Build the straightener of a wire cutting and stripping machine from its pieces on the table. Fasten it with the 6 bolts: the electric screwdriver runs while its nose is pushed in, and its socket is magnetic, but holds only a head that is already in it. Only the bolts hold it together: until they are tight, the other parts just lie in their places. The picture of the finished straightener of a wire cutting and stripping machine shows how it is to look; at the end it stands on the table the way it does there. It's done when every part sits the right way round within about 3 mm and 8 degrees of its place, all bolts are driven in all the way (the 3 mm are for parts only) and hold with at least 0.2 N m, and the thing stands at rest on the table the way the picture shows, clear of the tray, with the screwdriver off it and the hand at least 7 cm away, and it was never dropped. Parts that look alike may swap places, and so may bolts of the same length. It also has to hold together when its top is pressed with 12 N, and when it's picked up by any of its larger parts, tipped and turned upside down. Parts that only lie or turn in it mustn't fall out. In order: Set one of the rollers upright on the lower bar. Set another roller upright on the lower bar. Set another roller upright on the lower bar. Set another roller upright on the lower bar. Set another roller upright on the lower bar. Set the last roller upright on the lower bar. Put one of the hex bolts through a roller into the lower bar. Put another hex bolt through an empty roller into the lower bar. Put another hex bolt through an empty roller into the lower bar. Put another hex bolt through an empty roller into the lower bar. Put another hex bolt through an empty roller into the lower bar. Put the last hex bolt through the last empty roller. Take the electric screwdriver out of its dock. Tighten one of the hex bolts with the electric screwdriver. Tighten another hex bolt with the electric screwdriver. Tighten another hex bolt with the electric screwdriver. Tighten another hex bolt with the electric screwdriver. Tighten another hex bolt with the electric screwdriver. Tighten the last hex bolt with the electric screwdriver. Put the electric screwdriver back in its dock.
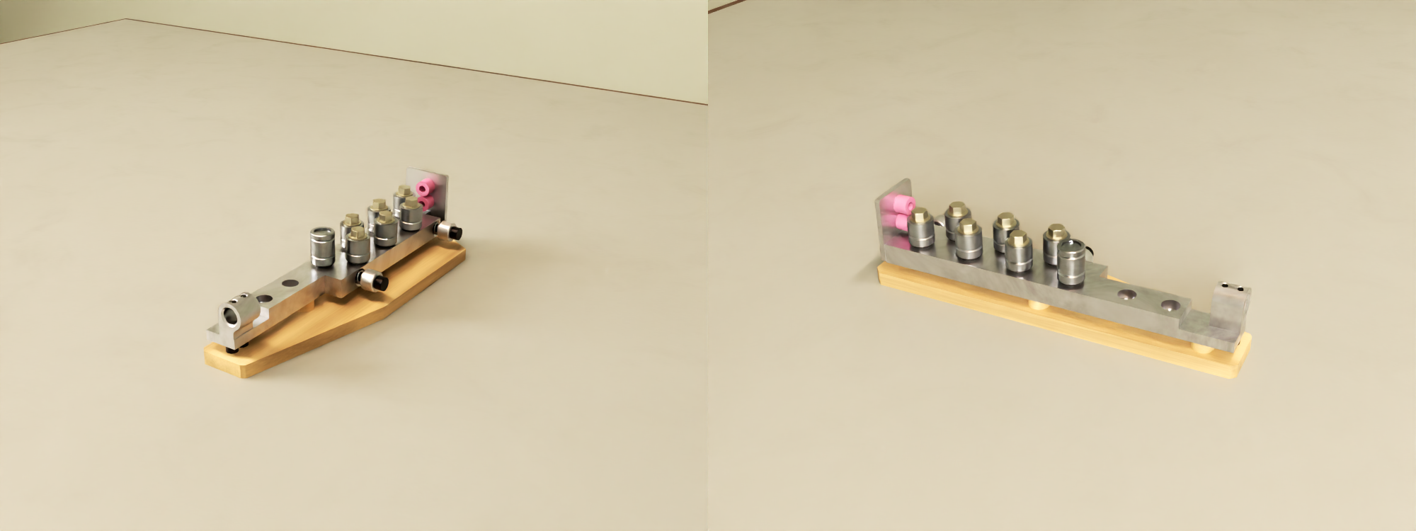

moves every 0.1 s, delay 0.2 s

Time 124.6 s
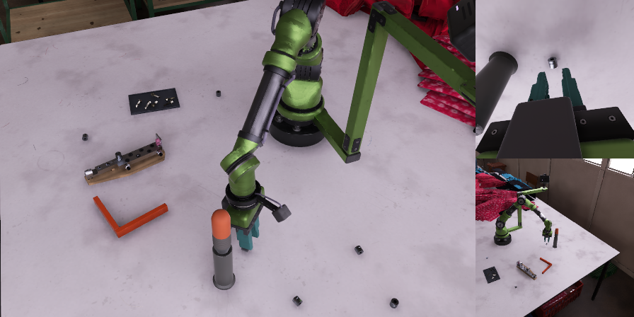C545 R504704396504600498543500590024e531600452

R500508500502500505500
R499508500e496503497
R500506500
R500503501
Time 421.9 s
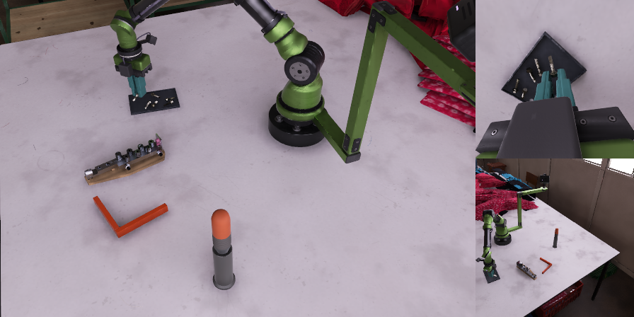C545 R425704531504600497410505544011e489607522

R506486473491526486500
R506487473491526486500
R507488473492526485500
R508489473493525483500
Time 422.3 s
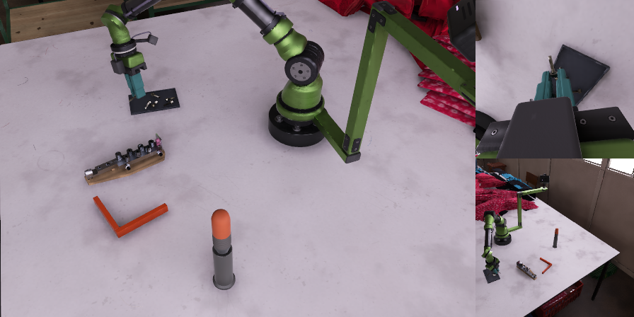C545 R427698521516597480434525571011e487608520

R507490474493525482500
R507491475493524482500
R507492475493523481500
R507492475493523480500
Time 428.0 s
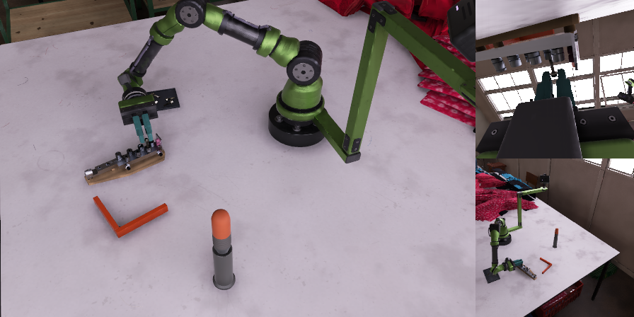C545 R439695470530513405595498530011e472628515

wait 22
R501501499
R501503499
R501504499
R500506500
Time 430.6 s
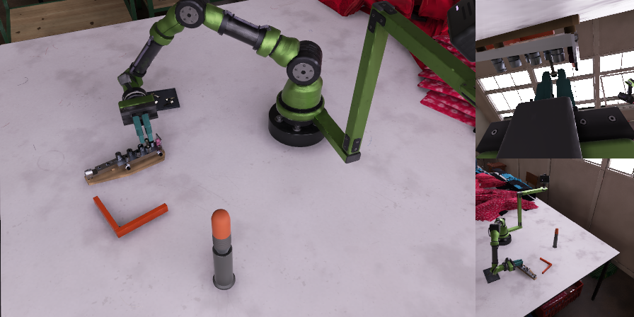C545 R440695470530513405595498530011e472628515

R500507500
R500506500
R500504500
R500503500
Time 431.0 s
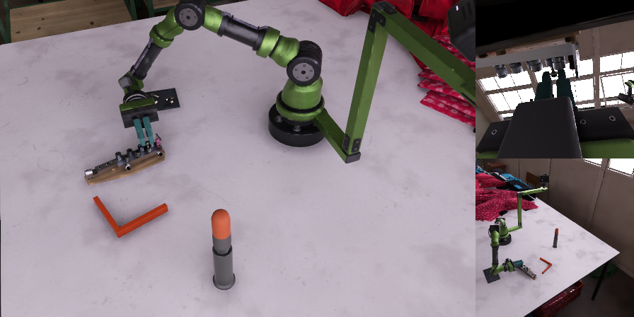C545 R440698470530513405595498530011e471630515

R501502500
hold
hold
hold
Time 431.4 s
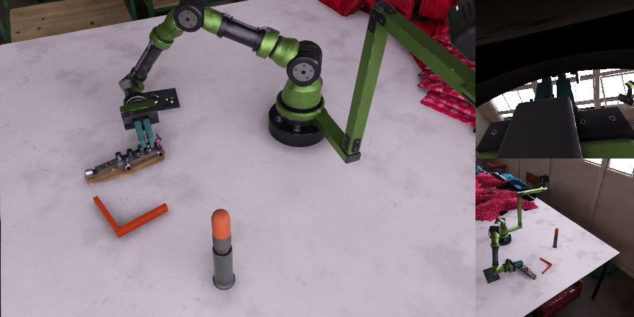C545 R440699470530513405595498530011e471631515

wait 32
R500501500500500500504
hold
hold
hold
hold
hold
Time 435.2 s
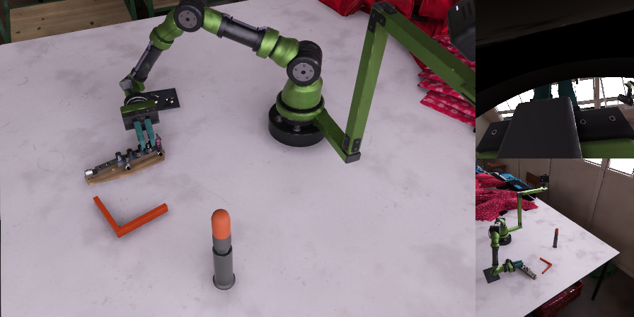C545 R440699470530513405595498530015e471631515

hold
hold
hold
hold
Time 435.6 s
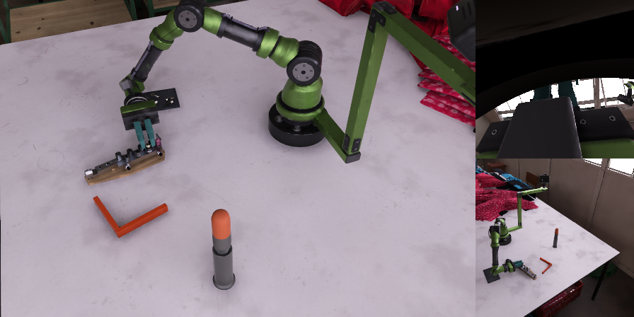C545 R440699470530513405595498530015e471631515

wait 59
R500498500
R499496501
R499493503
R498488506
R498486509501502501500
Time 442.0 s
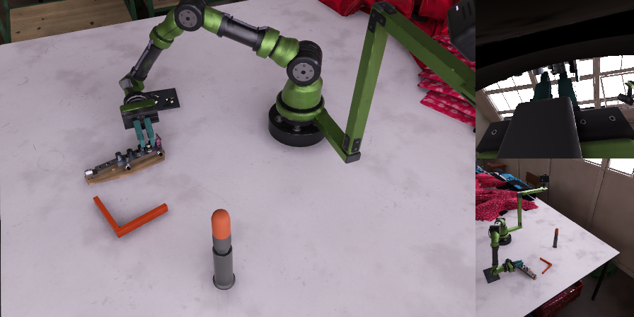C545 R440698470530513405595498530015e471631515

R497488511503506501500
R496491514507511501500
R496494517511516502500
R496495519513521502500
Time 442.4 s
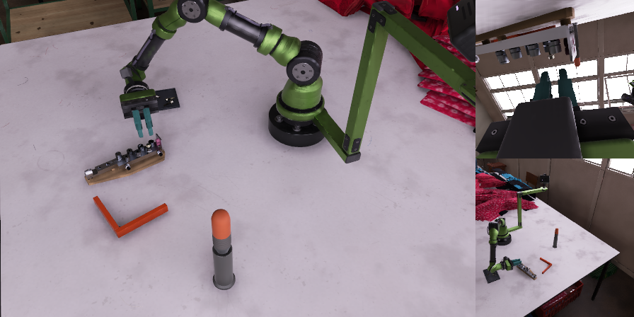C545 R439693474524517404597498524015e474625516

R496496522515524501500
R496497524516525500504
R496498525516526498500
R496499525516526497500
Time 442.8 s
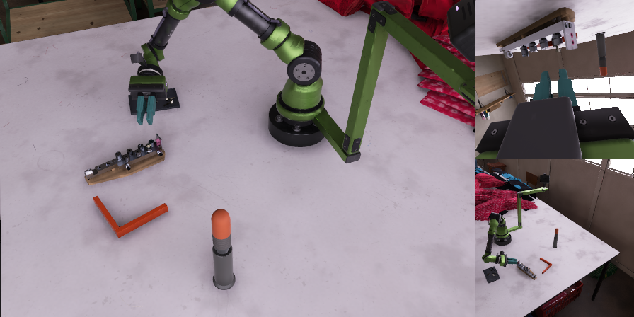C545 R437691483492537407600498491015e482611512

R496500525516525495500
R497502526515525493500
R497503526515526492500
R497503526514526491500
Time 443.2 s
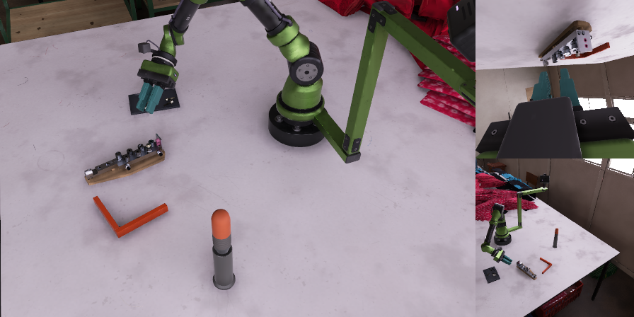C545 R436690495463558428588499453019e494599503

R497504527512526490500
R496505527511526488500
R495505527510527487500
R495505527509527486500
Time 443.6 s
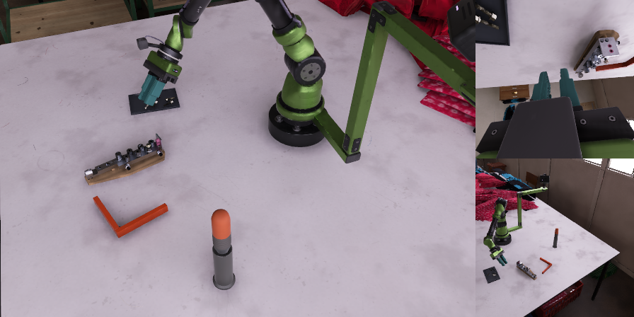C545 R435692508450578462559499419019e505591494

R496505527508526485500
R496506527506526485500
R496507527504527485500
R497508527502527484500
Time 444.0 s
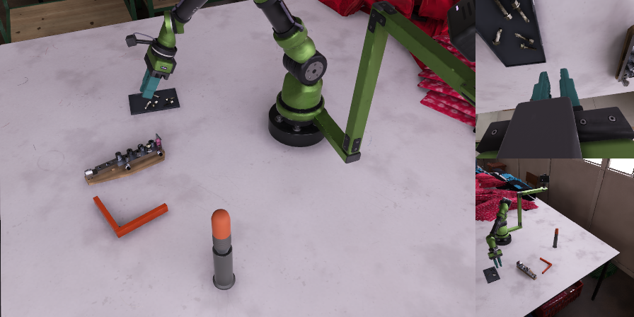C545 R433694518458590487528500404019e505592488

R497509528501527484500
R497510528499527484500
R498511528498526485500
R498512526497523487500
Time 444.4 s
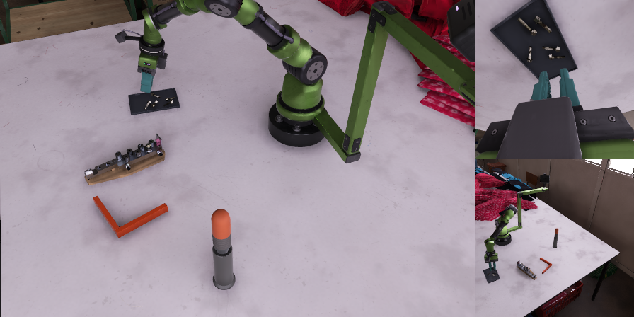C545 R432698530479598503488500401019e493603479

R498511521496518490500
R499510514497513493500
R500510508499507496500
R500510503499503499500
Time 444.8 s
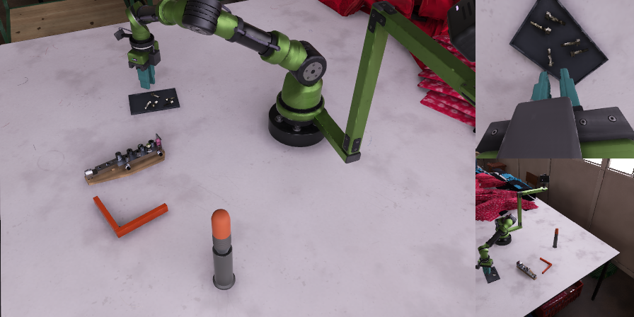C545 R431703540498600501458500409019e480616483

R499507501
R500504501
R500502500
hold
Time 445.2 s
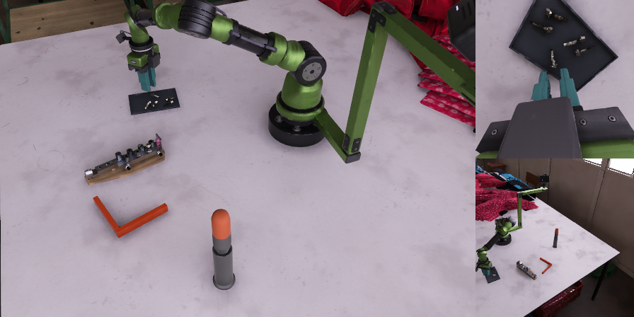C545 R431706542500600500454500411019e477620485

hold
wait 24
R500502500
R500506500
R500509500
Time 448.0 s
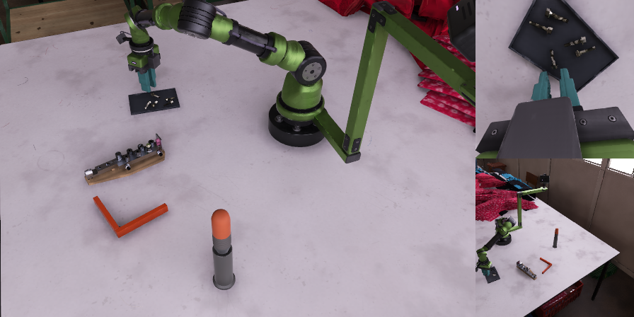C545 R431706542500600500454500411019e477620485

R500511500
R501510500501500500500
R500507500
R500503500
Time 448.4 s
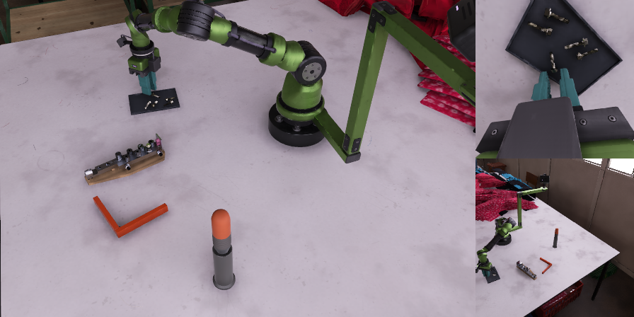C545 R431710542500600500454500411019e476622485

R500501500
hold
R500500500500500500497
hold
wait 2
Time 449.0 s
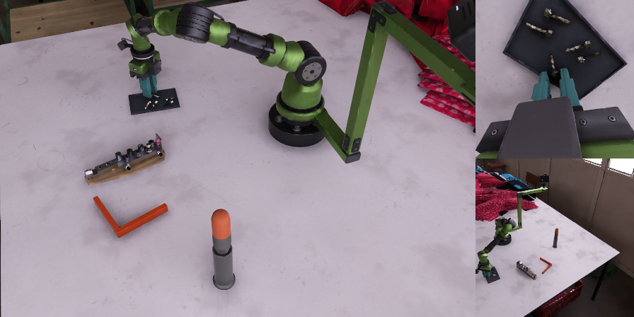C545 R431712542500600501454500411019e475623485

R500500500500500500497
hold
R500500500500500500497
hold
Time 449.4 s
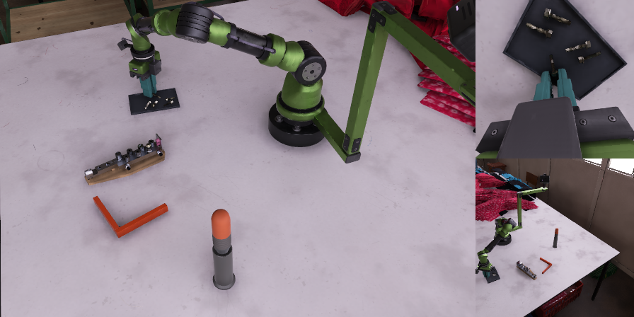C545 R431712542500600501454500411013e475623485

R500500500500500500497
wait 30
R500498500
R500495500
R500489499
R500485498500499501500
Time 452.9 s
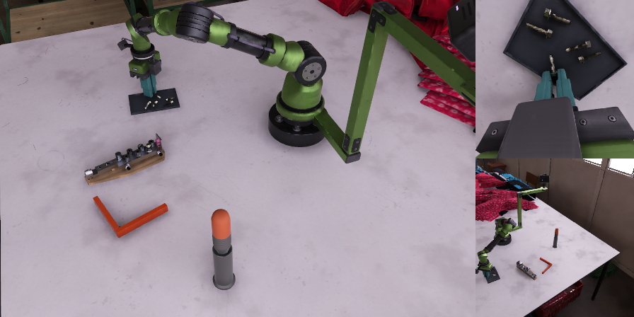C545 R431711542500600501454500411011e475623485

R500485495501495502500
R500487491502491504500
R501487485503485508500
R501487480503479511500
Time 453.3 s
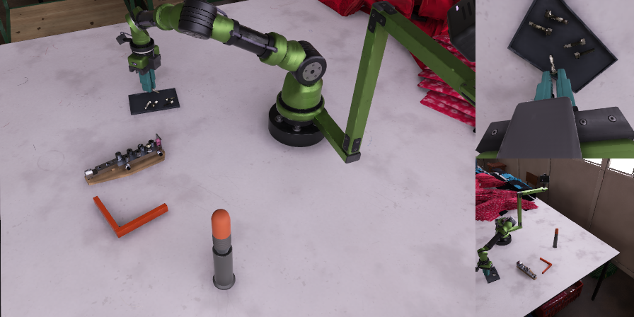C545 R431706541498600501457500410011e478619484

R502487477502476513500
R503487475501474514500
R504487474500473515500
R503488474499473515500
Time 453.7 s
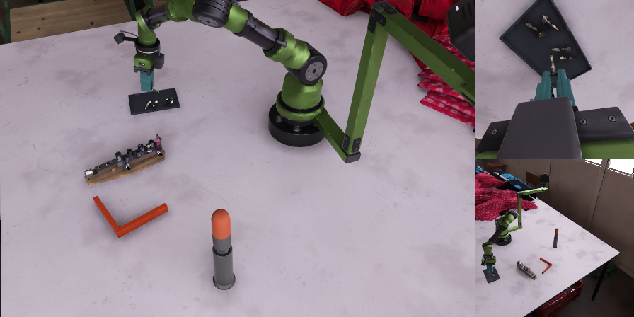C545 R432700533482598503484500401011e488608480

R503489475497473514500
R504490476496472514500
R504491476494472514500
R504491475492473513500
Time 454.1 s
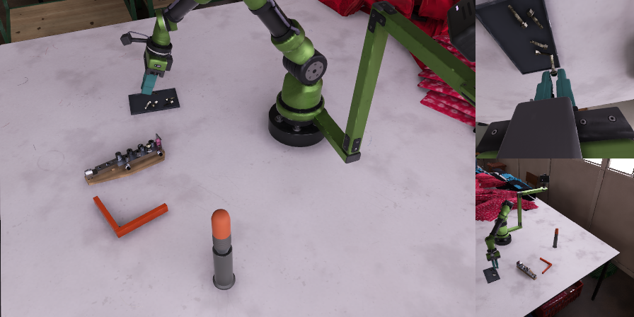C545 R433695521462592490525500403011e502595487

R504492476491473512500
R504493476490472512500
R503493477489472511500
R503493477488472509500
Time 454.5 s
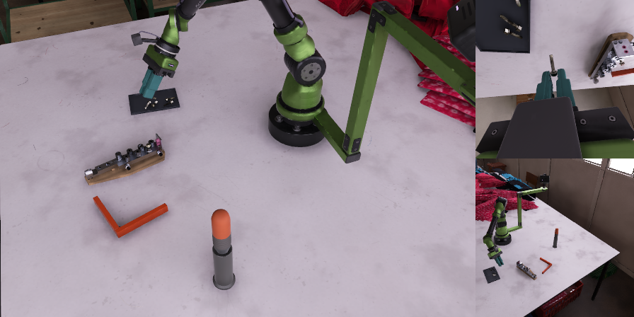C545 R434691511453580463561499421011e505591497

R504494477487472508500
R505495477486473507500
R505495478485473505500
R505495478485472504500
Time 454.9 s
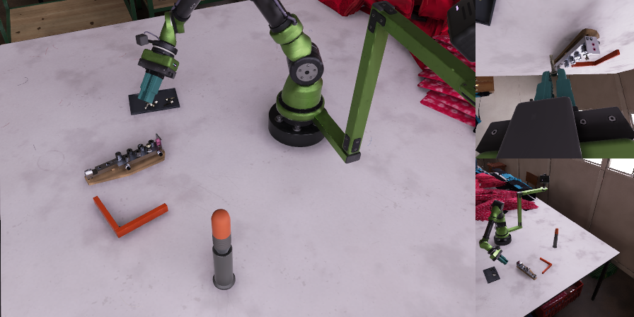C545 R436688500465565433588500453011e498595504

R505496478485473502500
R504498478485473500500
R504499478485473499500
R505499478485473498500
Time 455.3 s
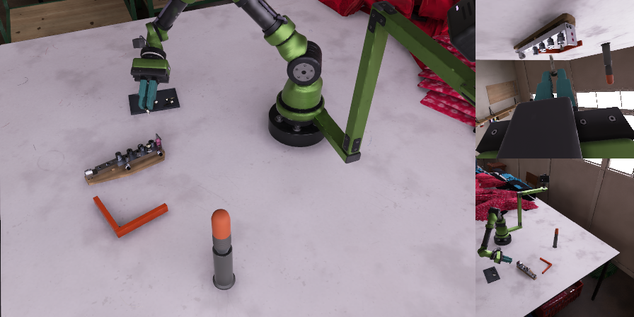C545 R438686491494546411600500493011e488605512

R505500479486474496500
R505502482487476495500
R505504486490482495500
R503506490493487496500
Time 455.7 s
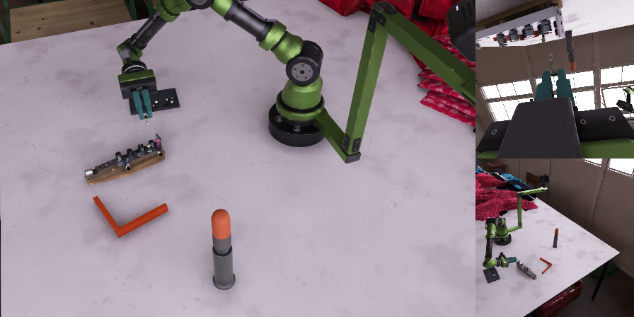C545 R439686481532525409594500533011e477620519

R502510494496493498500
R501513498499497499500
R501512499500499500500
R500509499
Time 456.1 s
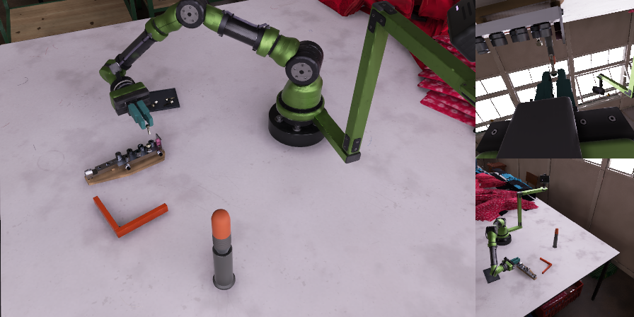C545 R441689476552512415585500552011e472633521

R500505499
hold
hold
hold
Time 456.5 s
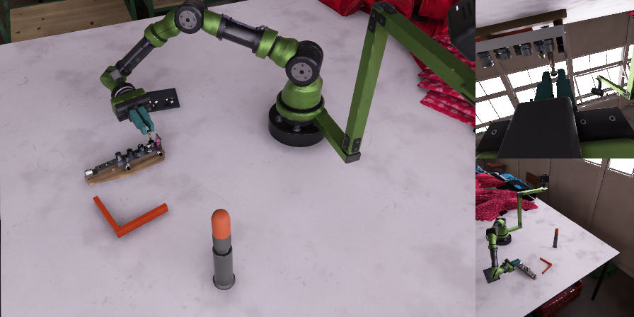C545 R441693476553512416585500553011e471636520

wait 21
R500500500500500501500
R501501500500500503500
R501502500499500503500
R500502500
R500503500
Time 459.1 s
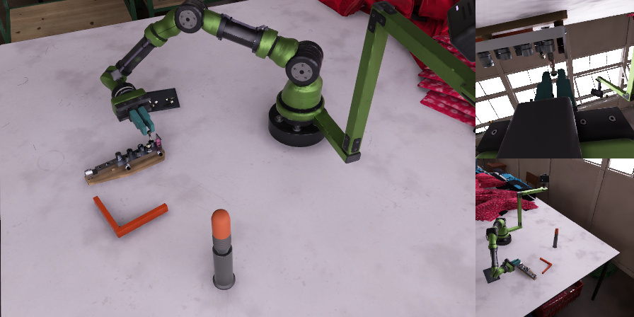C545 R441693476552513416585502553011e471635520

R500503500
R500503500
R500503499
hold
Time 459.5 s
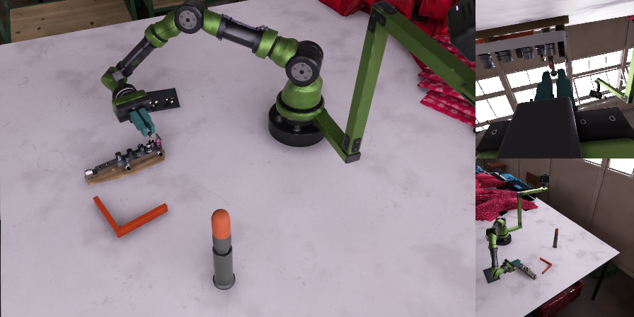C545 R441694476552513416585504553011e471636520

R500501500
hold
hold
hold
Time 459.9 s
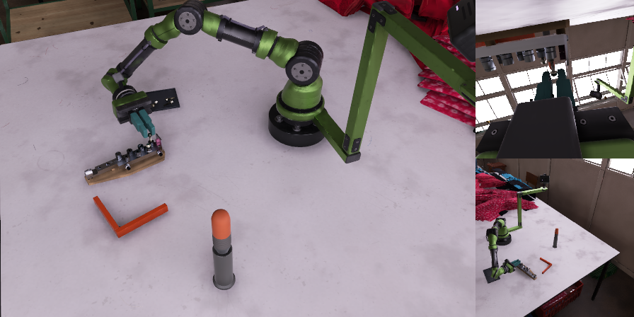C545 R441695476552513416585503553011e470637520

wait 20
R500501500
R500503499
R501504499
R501506500
R500507500
R500506500
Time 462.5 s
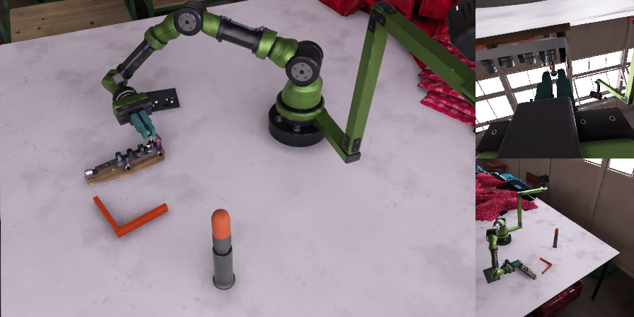C545 R441696476552513416585503553011e470638520

R500505500
R500503500
R500502500
hold
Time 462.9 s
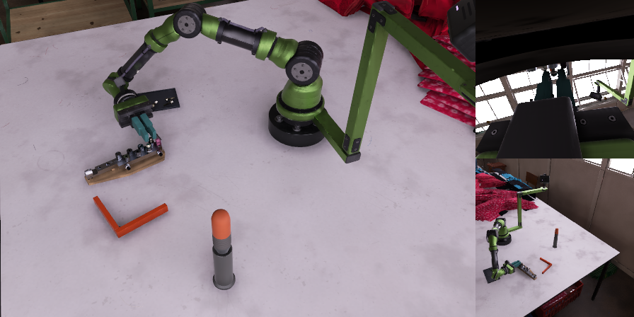C545 R441699476552513416585503553011e470639520

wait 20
R500501500500500501504
hold
hold
hold
hold
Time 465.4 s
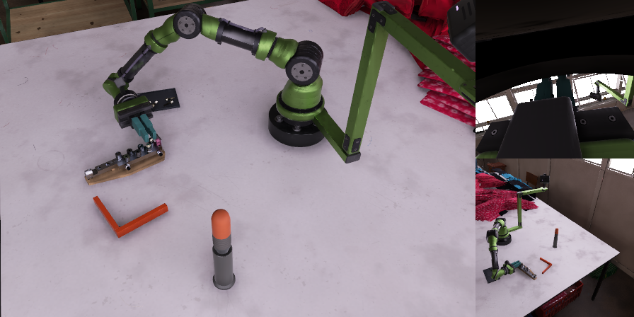C545 R441699476552513416585504553011e470640520

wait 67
R500499500
R499497501
R498493503
R497488505
